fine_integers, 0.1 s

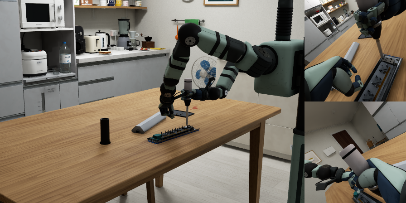R 429 187 945, -31 95 3, 95 31 3, 0, tips 12 42 99, 18 42 102, 4 30 97, -10 36 99. L 461 254 837, -13 -28 -95, -90 43 0, 2, tips 14 -29 90, 15 -50 91, 6 -37 62, -9 -34 55. Base. Camera -592 1675 1326, 62 -75 -23, -77 -64 1
42908,18698,94519,-9404,-13338,-10046,0,1207,4180,9934,1776,4157,10216,426,2975,9745,-975,3642,9883,46128,25418,83664,15266,-24234,2438,214,1441,-2868,9009,1535,-5014,9137,560,-3670,6177,-854,-3378,5536,0,0,0

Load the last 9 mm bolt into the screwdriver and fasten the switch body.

42855,18652,94027,-9434,-13379,-10020,0,2303,6379,8633,1592,2011,8704,426,2867,9633,-944,3523,9812,46130,25398,83677,15236,-24241,2434,202,1449,-2856,9006,1500,-4953,9130,558,-3670,6187,-854,-3365,5487,20,-25,-1
